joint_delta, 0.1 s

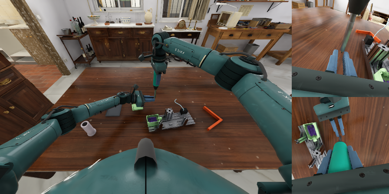R joints 90 10 -83 57 -94 96 -56, 578 -63 225, -1 1 -100, 98 22 -1, 36. L joints 56 20 -81 59 -26 33 -101, 575 -46 75, 25 -93 -27, -97 -26 0, 14. Torso joints 388. Base. Head 0 45. Camera 111 0 558, 71 0 -71, 0 -100 0

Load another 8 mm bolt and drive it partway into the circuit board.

R502501501503500502502464 L507531496525492514502500
